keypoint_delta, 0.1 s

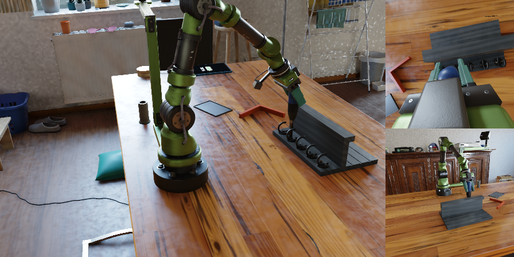R 332 524 1277, 50 85 15, 31 -1 -95, 40. Camera 1447, -2 44 90, 100 4 0

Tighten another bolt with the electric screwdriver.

R499487498512499463487501539
